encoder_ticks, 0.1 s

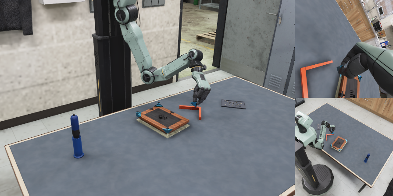R joints -26 19 109 -29 -102 10, 598 150 112, -8 -30 -95, 100 -5 -6, 3, tips 20 39 148, 22 67 150, 8 54 76, -14 52 67. Torso joints 580. Base. Camera 1615 -898 836, -74 51 -44, 56 83 1
1747,2268,3287,1713,884,2162,3,20,39,148,22,67,150,8,54,76,-14,52,67,580,0,0,2048

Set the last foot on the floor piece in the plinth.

1757,2285,3248,1651,883,2224,0,21,46,147,23,59,148,8,54,76,-14,52,68,580,0,0,2048
